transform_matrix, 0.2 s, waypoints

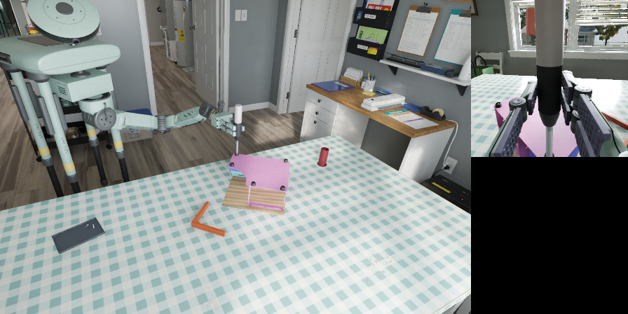R 813 247 249, 92 -38 4, -38 -92 0, 30. Base. Camera 1407 -671 777, -46 72 -52, 83 56 3
matrix: -0.037 -0.382 0.923 0.813 0.014 -0.924 -0.382 0.247 0.999 -0.001 0.040 0.249; gripper: 0.030
base: 0.000 0.000 0.000

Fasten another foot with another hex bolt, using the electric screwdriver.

matrix: -0.029 -0.384 0.923 0.815 0.012 -0.923 -0.384 0.247 1.000 0.000 0.031 0.244; gripper: 0.000
